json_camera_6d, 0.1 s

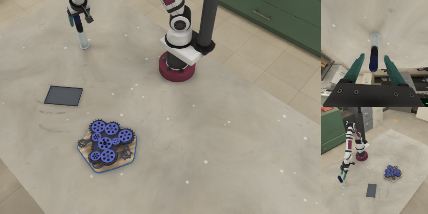R -361 -383 1287, -24 19 95, -85 43 -30, 60. Camera 1024, 0 -57 -82
{"arm": {"position": [-0.361, -0.383, 1.287], "rotation": [0.471, 0.880, -0.059, -0.849, 0.435, -0.300], "gripper": 0.060}}

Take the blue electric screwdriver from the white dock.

{"arm": {"position": [-0.366, -0.383, 1.305], "rotation": [0.464, 0.885, -0.040, -0.850, 0.432, -0.302], "gripper": 0.065}}
